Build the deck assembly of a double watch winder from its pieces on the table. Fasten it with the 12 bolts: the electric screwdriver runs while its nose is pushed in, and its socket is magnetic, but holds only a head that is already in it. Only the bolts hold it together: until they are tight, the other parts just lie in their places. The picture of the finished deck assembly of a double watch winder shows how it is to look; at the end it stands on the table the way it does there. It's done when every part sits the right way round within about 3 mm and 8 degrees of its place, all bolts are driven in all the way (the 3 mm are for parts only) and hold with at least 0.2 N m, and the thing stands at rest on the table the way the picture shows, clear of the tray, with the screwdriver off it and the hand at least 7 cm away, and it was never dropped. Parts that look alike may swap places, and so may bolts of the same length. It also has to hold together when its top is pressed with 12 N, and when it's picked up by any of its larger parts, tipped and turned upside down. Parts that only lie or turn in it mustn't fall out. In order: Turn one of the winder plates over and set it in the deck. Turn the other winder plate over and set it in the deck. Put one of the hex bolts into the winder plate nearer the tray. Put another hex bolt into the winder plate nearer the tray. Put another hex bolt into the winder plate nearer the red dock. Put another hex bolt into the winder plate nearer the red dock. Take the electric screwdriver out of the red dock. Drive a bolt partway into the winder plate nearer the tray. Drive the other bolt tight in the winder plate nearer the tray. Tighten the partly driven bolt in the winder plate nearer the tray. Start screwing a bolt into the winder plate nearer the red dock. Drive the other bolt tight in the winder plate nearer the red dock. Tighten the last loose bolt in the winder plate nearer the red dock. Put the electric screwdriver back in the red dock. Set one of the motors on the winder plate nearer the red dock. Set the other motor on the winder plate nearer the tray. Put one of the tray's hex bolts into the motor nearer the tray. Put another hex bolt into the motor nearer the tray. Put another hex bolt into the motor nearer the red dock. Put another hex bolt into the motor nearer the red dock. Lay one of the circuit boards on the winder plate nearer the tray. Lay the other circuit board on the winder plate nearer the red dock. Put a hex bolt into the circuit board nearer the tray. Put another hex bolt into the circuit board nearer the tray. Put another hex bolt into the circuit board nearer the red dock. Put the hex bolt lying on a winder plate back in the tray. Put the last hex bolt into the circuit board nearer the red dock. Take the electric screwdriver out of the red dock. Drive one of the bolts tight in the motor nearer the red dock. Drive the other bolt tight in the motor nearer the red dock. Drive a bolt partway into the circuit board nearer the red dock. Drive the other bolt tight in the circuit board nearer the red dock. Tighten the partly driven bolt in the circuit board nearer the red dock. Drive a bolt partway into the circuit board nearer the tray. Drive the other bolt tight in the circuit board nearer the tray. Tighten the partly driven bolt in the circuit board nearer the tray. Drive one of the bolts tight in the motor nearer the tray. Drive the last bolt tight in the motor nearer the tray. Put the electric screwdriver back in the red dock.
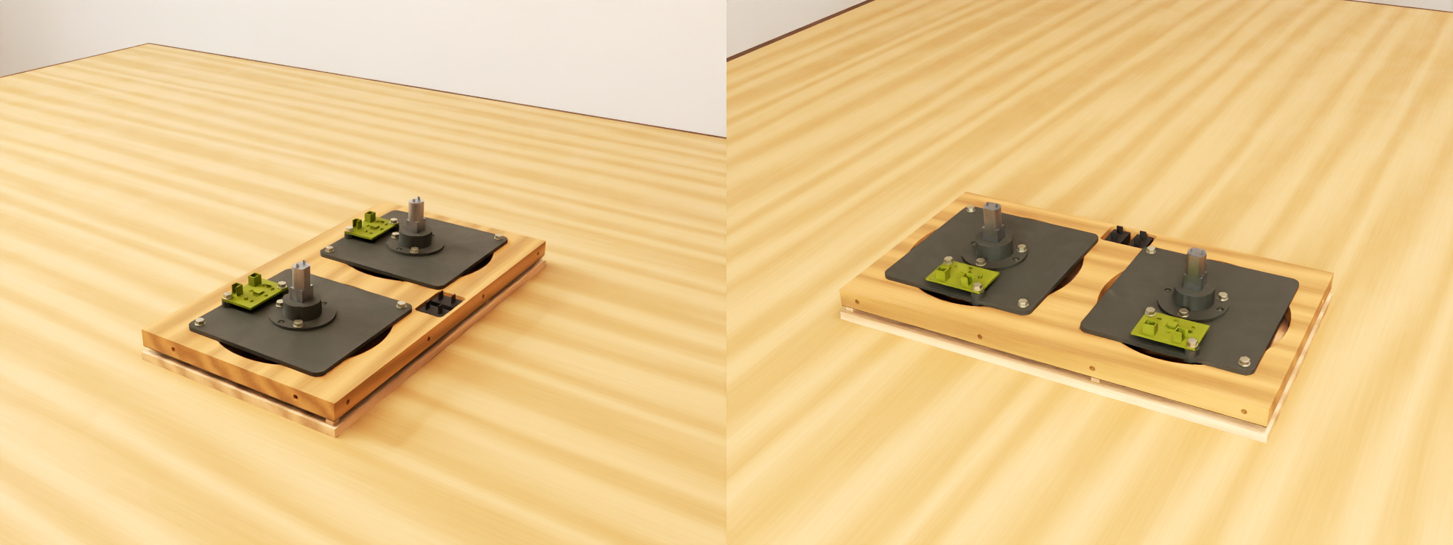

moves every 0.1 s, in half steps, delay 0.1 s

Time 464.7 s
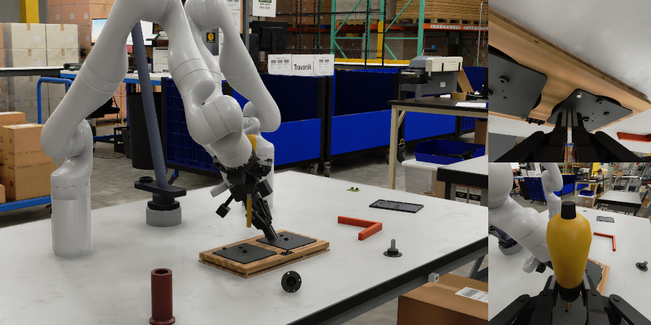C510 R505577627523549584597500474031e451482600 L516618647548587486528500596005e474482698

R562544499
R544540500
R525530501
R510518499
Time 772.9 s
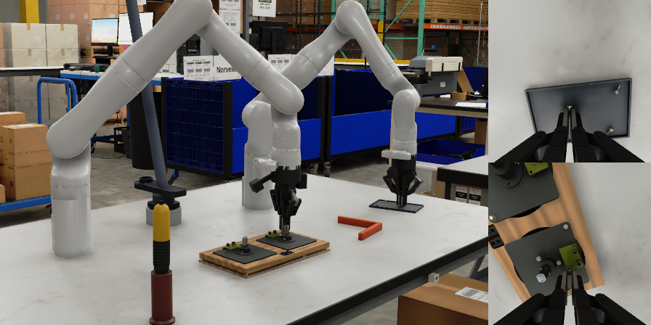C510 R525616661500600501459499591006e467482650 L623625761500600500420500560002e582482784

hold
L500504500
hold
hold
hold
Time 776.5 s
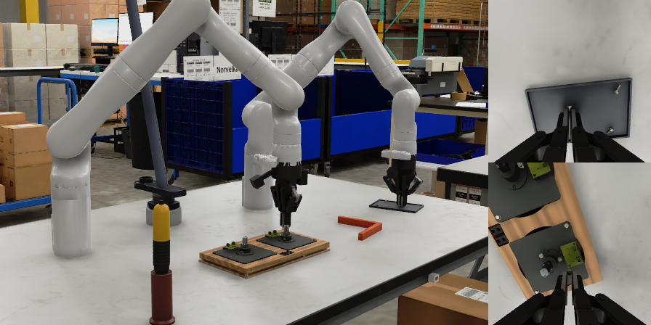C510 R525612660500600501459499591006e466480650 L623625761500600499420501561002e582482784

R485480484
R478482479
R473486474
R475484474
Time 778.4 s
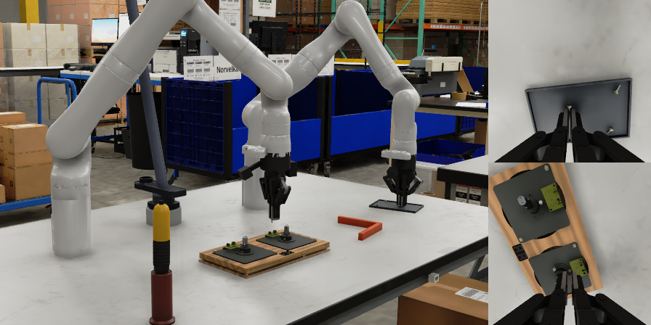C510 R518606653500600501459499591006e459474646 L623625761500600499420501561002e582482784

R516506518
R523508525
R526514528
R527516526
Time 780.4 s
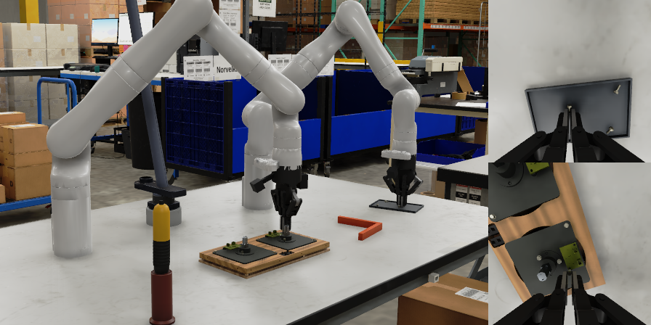C510 R526616661499600501459499591006e468483651 L623625761500600499420501561002e582482784

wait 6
R500500500
R500498500
hold
R499498499
hold
hold
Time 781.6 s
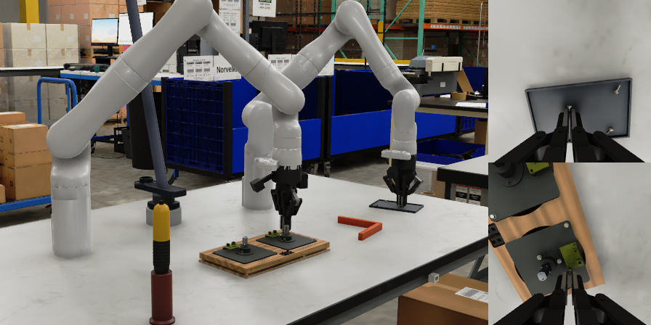C510 R525615661500600501459499591006e467482650 L623625761500600499420501561002e582482784

R500500500
R500502500
R500504500
hold
R500504500
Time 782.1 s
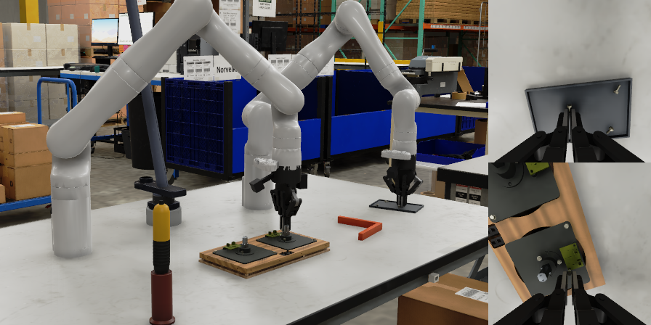C510 R525616660500600501459499591006e467482650 L623625761500600499420501561002e582482784

R500506500
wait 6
R500504500
R500500500
R500498500
R499498499
hold
hold
hold
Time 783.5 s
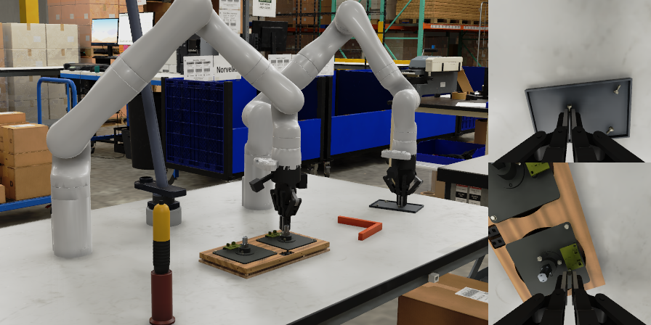C510 R525615660500600501459499591006e467482650 L623625761500600499420501561002e582482784

hold
R499502501
R499504501
R500504500
R500504500
hold
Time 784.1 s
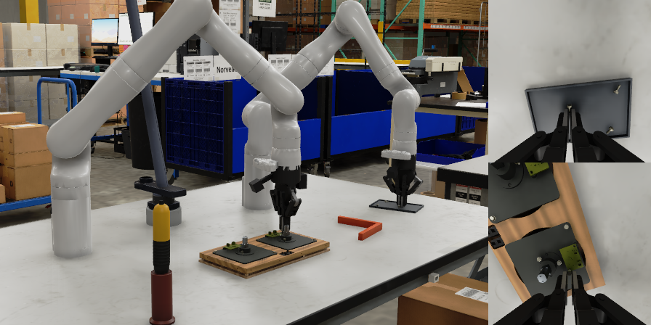C510 R525616660500600501459499591006e467482650 L623625761500600499420501561002e582482784

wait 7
R500502500
R500498500
R500488500
R501478501
R500474500
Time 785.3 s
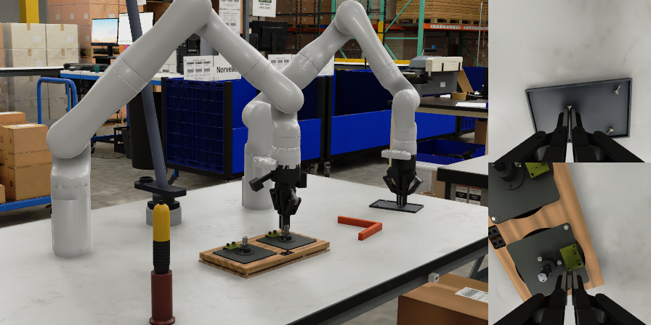C510 R525613660500600501459499591006e466481650 L623625761500600499420501561002e582482784

R493478498
R485478495
R473480492
R466484490
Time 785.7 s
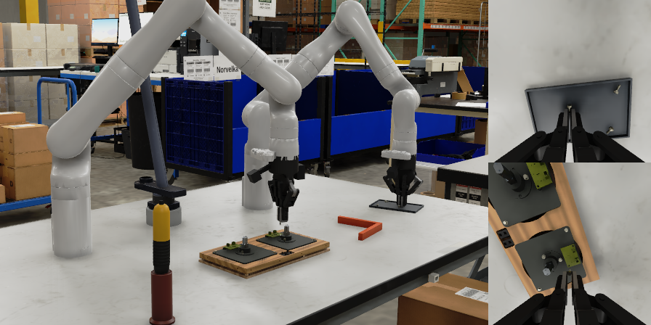C510 R522609660500600501459499591006e462477649 L623625761500600499420501561002e582482784

R465484492
R472488493
R480494494
R490496495
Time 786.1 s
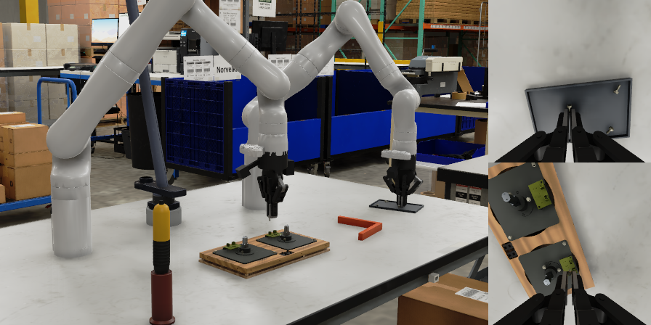C510 R516606658500600501459499591006e457473648 L623625761500600499420501561002e582482784

R497498500
hold
hold
hold
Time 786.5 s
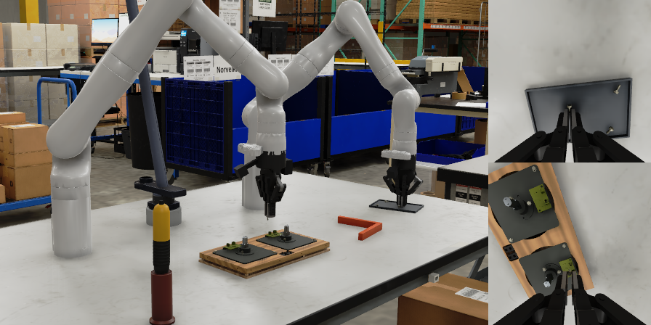C510 R516606658500600501459499591006e457473648 L623625761500600499420501561002e582482784

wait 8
R507502502
R514504503
R527508508
R536512510
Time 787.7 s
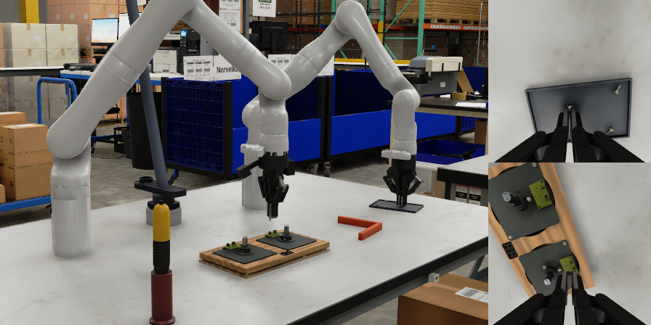C510 R519607659500600501459499591006e459475649 L623625761500600499420501561002e582482784

R539516510
R532522508
R520524506
R508524503
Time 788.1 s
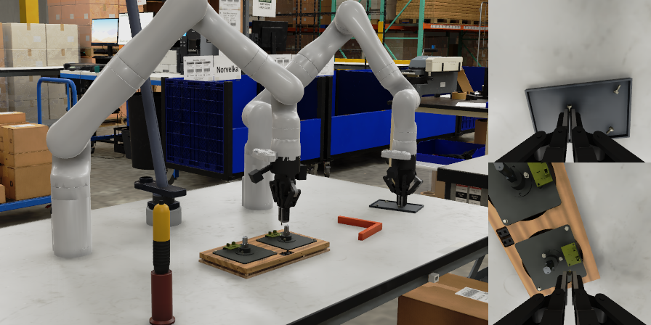C510 R525611661499600501459499591006e466481650 L623625761500600499420501561002e582482784

R503520500
R500516500
R499510499
R500506500
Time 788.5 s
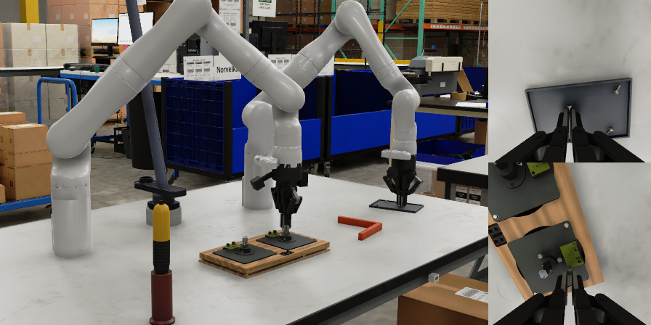C510 R526615661500600501459499591006e467482650 L623625761500600499420501561002e582482784

R500504500
R500504500
R500502500
R500502500
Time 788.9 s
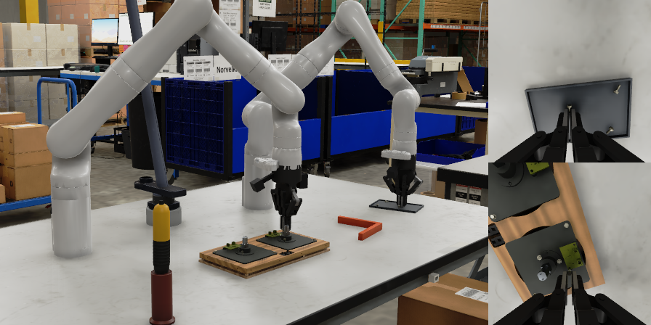C510 R526615661500600501459499591006e468482650 L623625761500600499420501561002e582482784

R500504500
hold
R500504500
R500506500
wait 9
R500502500
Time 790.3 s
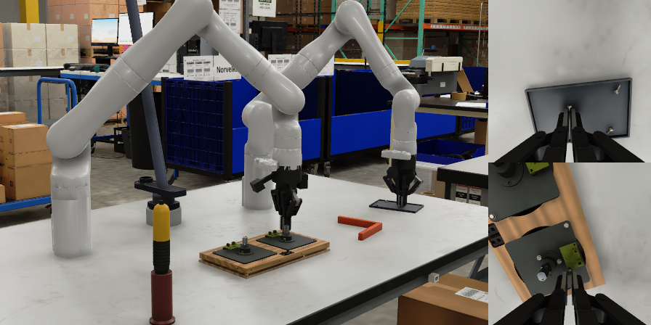C510 R526616661500600501459499591006e468483650 L623625761500600499420501561002e582482784

R500500500
R501498499
hold
R503498500
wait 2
R500502500
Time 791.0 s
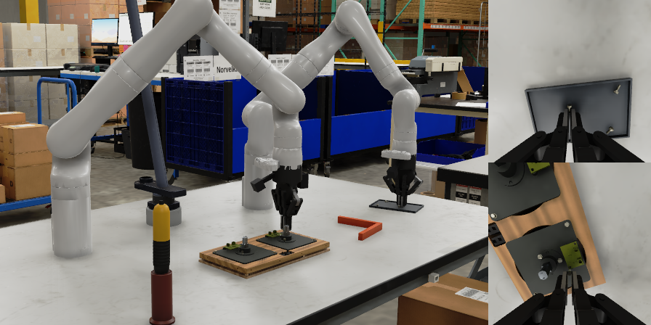C510 R526615661500600501459499591006e468483650 L623625761500600499420501561002e582482784

R500504500
hold
R499504499
hold
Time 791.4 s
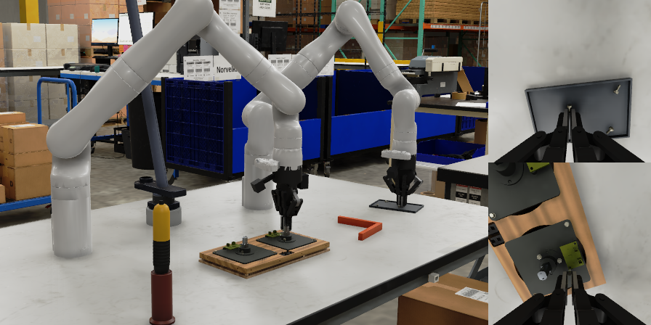C510 R526616661500600501459499591006e468483650 L623625761500600499420501561002e582482784

hold
hold
hold
hold
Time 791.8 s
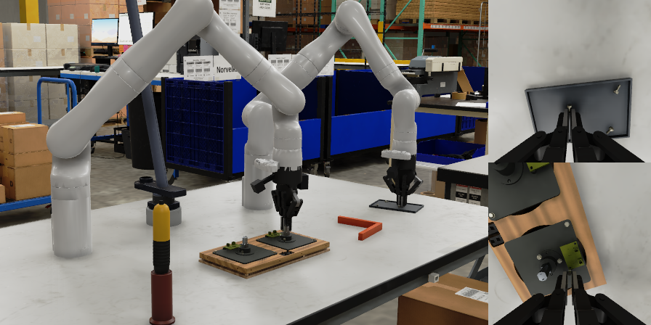C510 R526616661500600501459499591006e468483650 L623625761500600499420501561002e582482784

hold
hold
hold
R499502501
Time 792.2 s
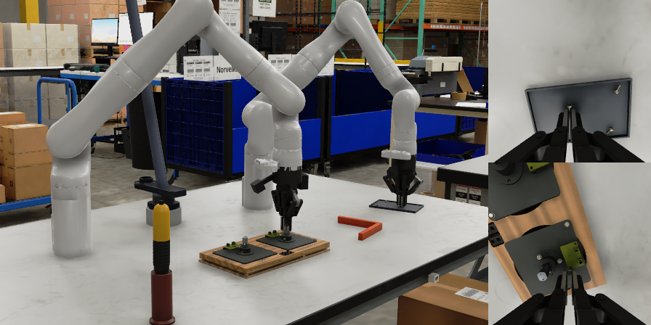C510 R526616660500600501459499591006e468483650 L623625761500600499420501561002e582482784

hold
R497502503
hold
R497504503
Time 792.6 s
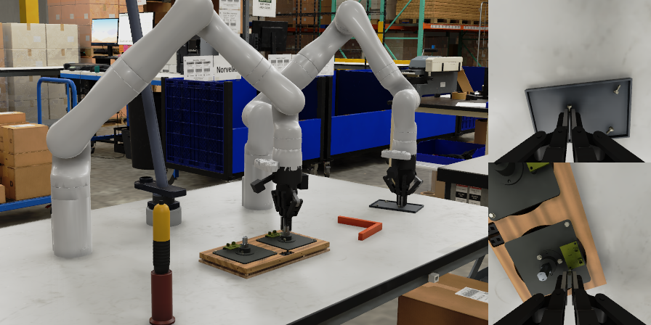C510 R526616661500600501459499591006e468483650 L623625761500600499420501561002e582482784

hold
R497508503
hold
R497510503
hold
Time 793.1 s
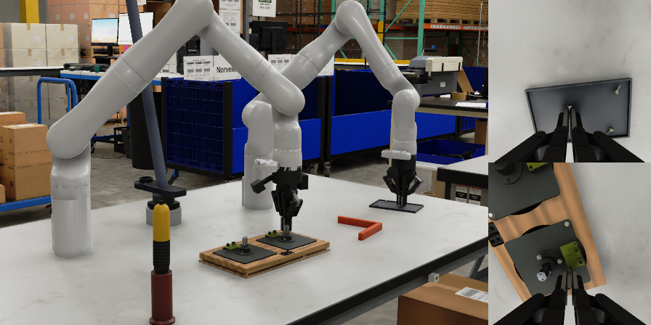C510 R526617661500600501459499591006e468483650 L623625761500600499420501561002e582482784

hold
R496504501
hold
hold
